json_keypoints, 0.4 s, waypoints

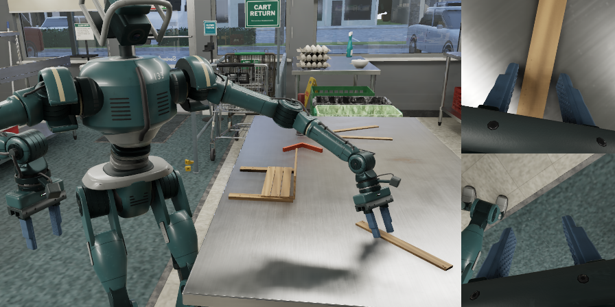R 372 -335 173, 0 1 -100, 50 -87 0, 56. L 585 532 15, 47 0 -88, 0 -100 0, 46. Base. Camera 1296 -411 631, -81 49 -32, 52 85 -2
{"right": {"points": [372.4, -335.8, 292.6, 353.4, -302.3, 172.8, 391.4, -368.0, 172.4]}, "left": {"points": [529.0, 532.9, 121.3, 585.3, 499.2, 15.5, 585.3, 565.6, 15.2]}, "base": [0.0, 0.0, 0.000]}

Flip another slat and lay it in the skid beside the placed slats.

{"right": {"points": [372.7, -335.6, 292.5, 353.7, -302.1, 172.6, 391.7, -367.8, 172.3]}, "left": {"points": [529.0, 533.1, 119.6, 585.3, 519.4, 13.6, 585.3, 545.8, 13.5]}}
